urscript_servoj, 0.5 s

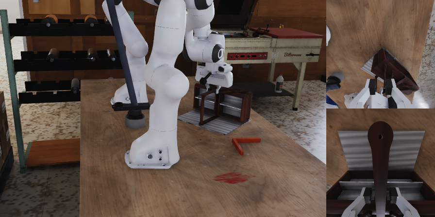R joints 13 5 33 140 -6 35 13, 396 -12 171, 1 0 -100, -60 80 -1, 31. L joints -1 -32 20 154 14 56 -90, 408 236 300, 2 -2 -100, 99 -15 2, 17. Camera -231 -1581 674, 22 91 -34, 98 -22 3
servoj([0.2245, 0.0869, 0.5740, 2.4497, -0.0975, 0.6174, 0.2315]) # right
rq_move(155) # right
servoj([-0.0135, -0.5629, 0.3412, 2.6840, 0.2365, 0.9807, -1.5754]) # left
rq_move(202) # left

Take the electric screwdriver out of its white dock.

servoj([0.2243, 0.0859, 0.5743, 2.4499, -0.0969, 0.6174, 0.2312]) # right
rq_move(168) # right
servoj([-0.0191, -0.5578, 0.3410, 2.6805, 0.2264, 0.9893, -1.5750]) # left
